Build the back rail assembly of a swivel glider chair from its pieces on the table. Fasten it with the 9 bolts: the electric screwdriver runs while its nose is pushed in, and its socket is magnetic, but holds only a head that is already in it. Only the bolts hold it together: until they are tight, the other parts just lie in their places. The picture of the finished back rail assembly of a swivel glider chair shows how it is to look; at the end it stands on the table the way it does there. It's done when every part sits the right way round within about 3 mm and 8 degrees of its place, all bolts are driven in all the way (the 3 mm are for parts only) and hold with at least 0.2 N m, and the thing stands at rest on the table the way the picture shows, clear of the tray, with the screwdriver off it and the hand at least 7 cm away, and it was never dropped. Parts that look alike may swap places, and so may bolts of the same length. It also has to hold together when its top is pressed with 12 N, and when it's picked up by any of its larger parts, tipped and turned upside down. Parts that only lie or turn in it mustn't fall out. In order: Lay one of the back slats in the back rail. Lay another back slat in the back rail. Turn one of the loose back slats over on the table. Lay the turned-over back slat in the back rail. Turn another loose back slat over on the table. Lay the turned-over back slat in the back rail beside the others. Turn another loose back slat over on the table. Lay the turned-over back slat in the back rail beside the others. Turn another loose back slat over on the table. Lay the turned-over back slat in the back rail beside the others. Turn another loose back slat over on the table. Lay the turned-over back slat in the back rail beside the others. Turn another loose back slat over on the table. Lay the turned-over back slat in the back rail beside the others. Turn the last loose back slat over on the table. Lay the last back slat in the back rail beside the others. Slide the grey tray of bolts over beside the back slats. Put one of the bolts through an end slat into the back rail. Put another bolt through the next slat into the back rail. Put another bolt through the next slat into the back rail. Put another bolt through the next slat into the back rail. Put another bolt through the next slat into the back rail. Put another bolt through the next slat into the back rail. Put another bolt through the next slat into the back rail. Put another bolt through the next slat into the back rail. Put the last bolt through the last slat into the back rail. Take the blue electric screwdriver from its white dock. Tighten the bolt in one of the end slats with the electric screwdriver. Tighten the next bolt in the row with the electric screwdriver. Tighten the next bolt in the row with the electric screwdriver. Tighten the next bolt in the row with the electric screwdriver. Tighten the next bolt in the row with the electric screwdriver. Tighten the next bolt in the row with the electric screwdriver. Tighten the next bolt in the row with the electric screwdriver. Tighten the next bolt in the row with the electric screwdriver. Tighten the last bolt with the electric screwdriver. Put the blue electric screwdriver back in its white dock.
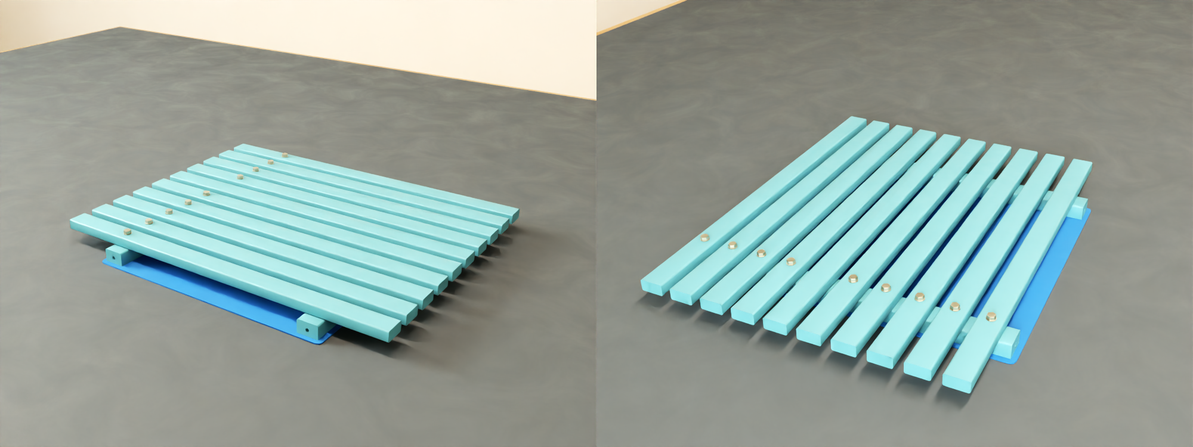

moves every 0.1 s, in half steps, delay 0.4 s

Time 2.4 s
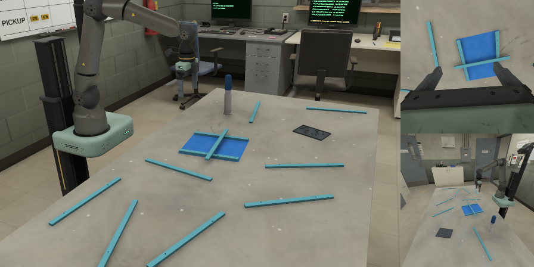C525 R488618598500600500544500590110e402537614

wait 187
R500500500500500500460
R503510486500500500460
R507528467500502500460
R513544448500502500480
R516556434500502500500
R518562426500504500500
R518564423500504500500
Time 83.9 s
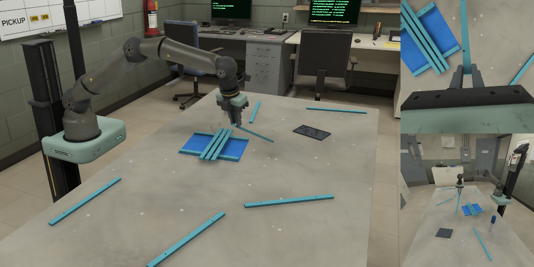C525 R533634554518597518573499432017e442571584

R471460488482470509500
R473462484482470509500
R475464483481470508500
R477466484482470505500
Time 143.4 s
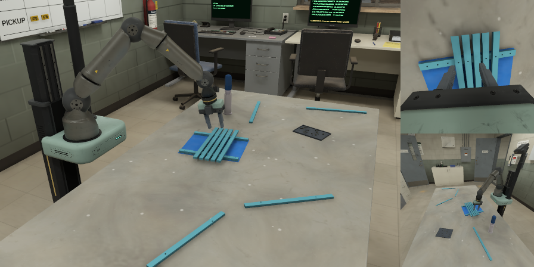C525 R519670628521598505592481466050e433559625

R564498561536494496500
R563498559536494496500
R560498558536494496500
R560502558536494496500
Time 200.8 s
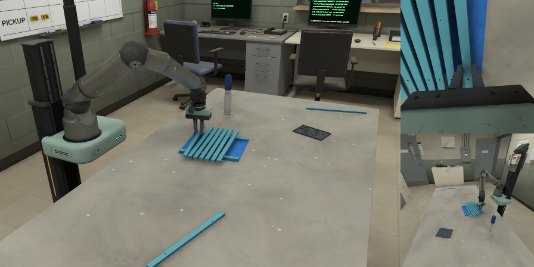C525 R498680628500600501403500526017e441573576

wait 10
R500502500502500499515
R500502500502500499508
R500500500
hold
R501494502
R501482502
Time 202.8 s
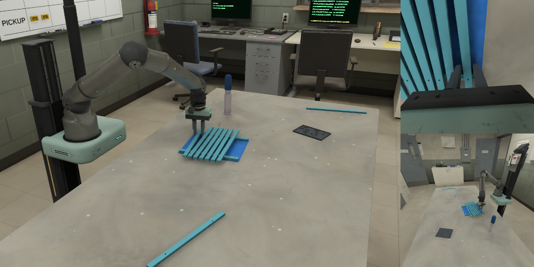C525 R498680628501600501403500526025e440573576

R502498499498500497540
R500500500
R506502498498502497500
R517504493494506487500e499492513
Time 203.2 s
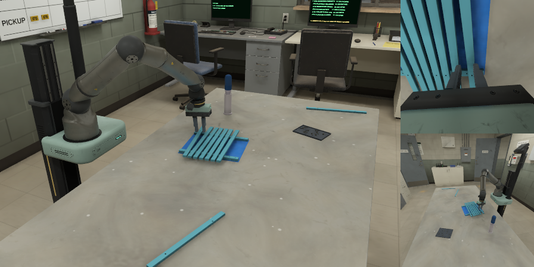C525 R500676627509600498405509529036e438568578

R522504493492508481500
R512508497
R502512499
hold
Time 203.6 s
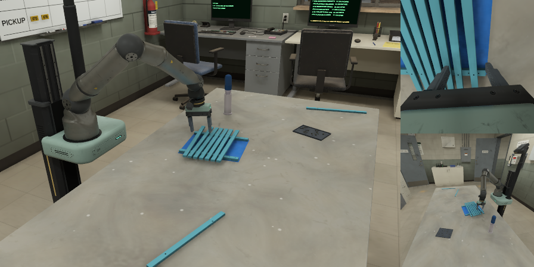C525 R501676627511599497405512529076e437567579

hold
hold
hold
hold
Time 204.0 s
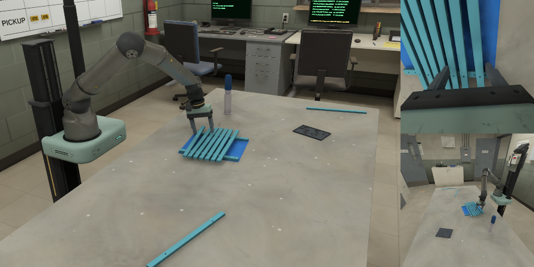C525 R504677626519598493408521532076e437566582

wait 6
R500500500500500500486
hold
hold
hold
R500500500500500500492
hold
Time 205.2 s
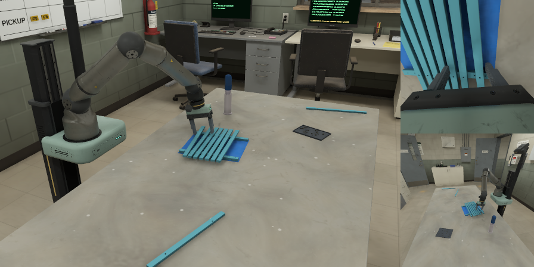C525 R504678626519598493408521532065e437566582

R500500500500500500496
hold
R500500500500500500496
hold
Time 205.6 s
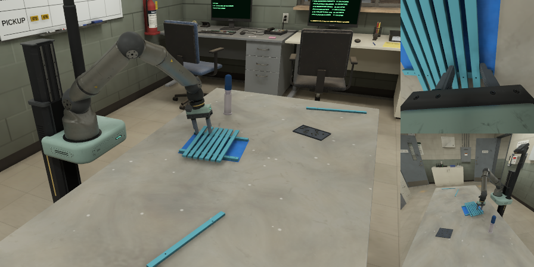C525 R504678626519598493408520532054e437566582

hold
hold
hold
hold
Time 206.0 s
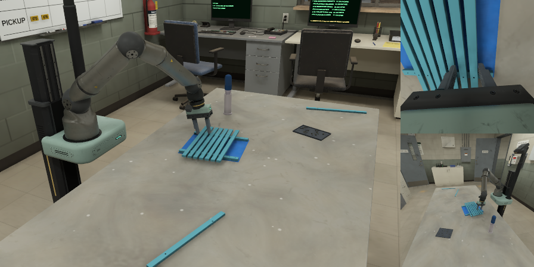C525 R504678626519598493408520532046e437566582

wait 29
R498492501500500500504
R493474500
R487464484497496499500
R488468446494488502500
R491478417490480507500
R495486402488478508500e471498449
R497492401488478508500
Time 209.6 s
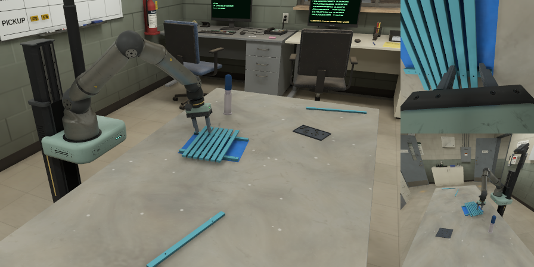C525 R503675626519598493407520532050e436565582

R497494398487478506500
R497494398488478503500
R496496397488478503500
R496498400486478504500e474504464
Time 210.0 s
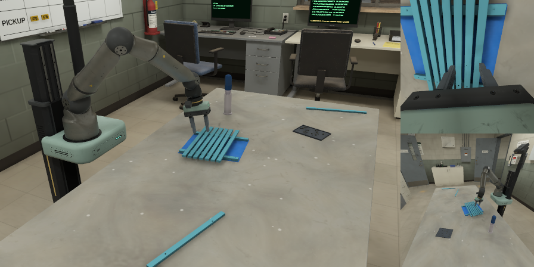C525 R501669610517598489404519518050e429561574

R497498401485478503500
R497498401487480502500
R497498398487480502500
R497498398487478502500e475506466
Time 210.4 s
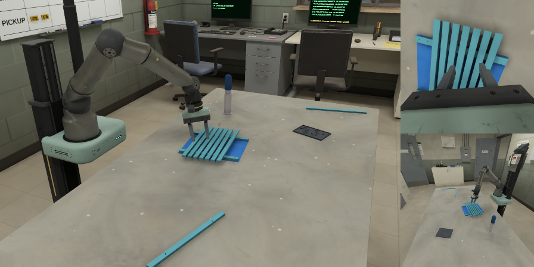C525 R500668587516597483401516499050e422561566

R499500400486478500500
R499500400486480500500
R498498403486480500500
R499498400486478497500e472510468
